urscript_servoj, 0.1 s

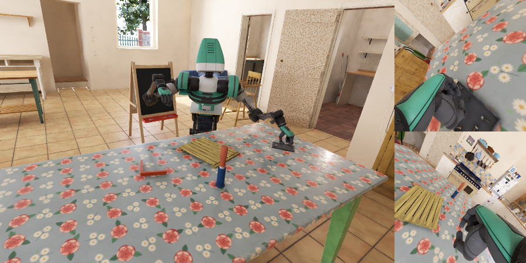R joints 53 54 -11 113 75 -79 -1, 552 -241 1009, 21 14 -97, 79 55 25, 1, tips 18 35 106, 18 59 108, 6 44 74, -10 40 66, -21 39 59. L joints 20 41 18 96 16 -84 36, 509 563 785, 0 0 -100, -64 -77 0, 2, tips 18 -35 106, 18 -59 108, 7 -44 74, -10 -40 66, -21 -39 59. Torso joints 169. Base. Camera 1931 0 1424, -92 -3 -38, -6 100 6
servoj([0.9245, 0.9483, -0.1895, 1.9741, 1.3115, -1.3734, -0.0188]) # right
rq_move(251) # right
set_thumb([0.018, 0.035, 0.106]) # right
set_index([0.018, 0.059, 0.108]) # right
set_middle([0.006, 0.044, 0.074]) # right
set_ring([-0.010, 0.040, 0.066]) # right
set_little([-0.021, 0.039, 0.059]) # right
servoj([0.3571, 0.7141, 0.3116, 1.6705, 0.2875, -1.4675, 0.6300]) # left
rq_move(250) # left
set_thumb([0.018, -0.035, 0.106]) # left
set_index([0.018, -0.059, 0.108]) # left
set_middle([0.007, -0.044, 0.074]) # left
set_ring([-0.010, -0.040, 0.066]) # left
set_little([-0.021, -0.039, 0.059]) # left
set_torso([0.169])
set_base([0.000, 0.000, 0.0000])

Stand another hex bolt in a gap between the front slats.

set_thumb([0.018, 0.034, 0.106]) # right
set_ring([-0.010, 0.041, 0.065]) # right
servoj([0.3624, 0.6958, 0.2783, 1.6548, 0.2563, -1.4399, 0.6502]) # left
set_thumb([0.018, -0.035, 0.107]) # left
set_index([0.019, -0.059, 0.108]) # left
